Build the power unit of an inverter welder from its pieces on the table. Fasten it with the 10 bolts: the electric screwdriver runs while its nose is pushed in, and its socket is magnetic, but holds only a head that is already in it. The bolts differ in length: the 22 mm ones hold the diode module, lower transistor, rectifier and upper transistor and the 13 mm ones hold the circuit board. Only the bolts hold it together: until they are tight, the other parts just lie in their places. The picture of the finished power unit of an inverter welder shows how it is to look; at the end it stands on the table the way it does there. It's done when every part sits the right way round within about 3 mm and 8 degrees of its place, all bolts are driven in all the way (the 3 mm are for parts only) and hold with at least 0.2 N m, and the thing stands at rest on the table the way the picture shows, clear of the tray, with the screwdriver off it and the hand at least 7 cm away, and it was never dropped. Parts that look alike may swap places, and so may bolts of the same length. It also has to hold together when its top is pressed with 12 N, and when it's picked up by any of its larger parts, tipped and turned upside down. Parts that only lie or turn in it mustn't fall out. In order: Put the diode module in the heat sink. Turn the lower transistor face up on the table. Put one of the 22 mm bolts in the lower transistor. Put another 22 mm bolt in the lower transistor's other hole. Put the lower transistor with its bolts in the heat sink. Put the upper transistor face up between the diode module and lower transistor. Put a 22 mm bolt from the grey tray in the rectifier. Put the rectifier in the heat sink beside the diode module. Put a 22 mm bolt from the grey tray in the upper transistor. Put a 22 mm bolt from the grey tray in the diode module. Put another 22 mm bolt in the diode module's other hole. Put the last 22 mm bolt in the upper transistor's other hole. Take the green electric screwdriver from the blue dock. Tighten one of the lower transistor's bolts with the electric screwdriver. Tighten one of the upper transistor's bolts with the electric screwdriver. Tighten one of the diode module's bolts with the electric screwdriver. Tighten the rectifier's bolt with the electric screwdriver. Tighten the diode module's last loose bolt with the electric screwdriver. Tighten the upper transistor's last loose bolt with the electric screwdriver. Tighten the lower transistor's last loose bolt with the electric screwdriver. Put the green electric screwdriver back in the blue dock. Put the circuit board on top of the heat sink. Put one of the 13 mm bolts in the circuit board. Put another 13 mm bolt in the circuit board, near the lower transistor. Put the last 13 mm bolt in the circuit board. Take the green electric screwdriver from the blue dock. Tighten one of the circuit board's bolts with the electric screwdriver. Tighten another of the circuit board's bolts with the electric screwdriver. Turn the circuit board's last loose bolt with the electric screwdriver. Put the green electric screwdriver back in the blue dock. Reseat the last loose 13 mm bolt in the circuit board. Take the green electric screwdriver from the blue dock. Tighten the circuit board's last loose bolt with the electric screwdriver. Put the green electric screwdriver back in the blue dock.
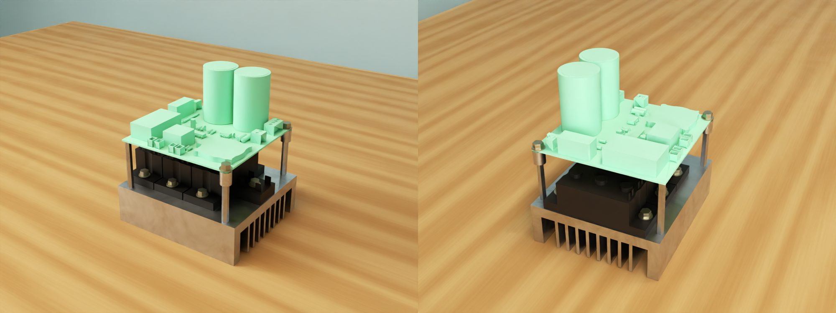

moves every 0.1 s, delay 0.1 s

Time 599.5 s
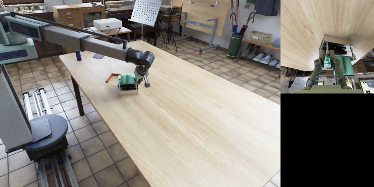C533 R499640498479585548409502458015e490588479

R509470510499494499500
R510469528498489498500
R507473544496485498500
R501478549495482497500
R495483546495480496500
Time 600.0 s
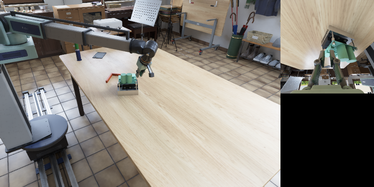C533 R502628506475587542415502447015e494578487

R490488541496479496500
R488491535496478495500
R487493532496478495500
R486495531497478495500
R486496529497478495500
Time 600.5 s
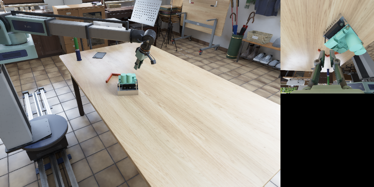C533 R498624522471591528436503423015e493571510

R484498528497478494500
R483500527497478494500
R483501527498478494500
R483501526498479494500
R484501526499479493500
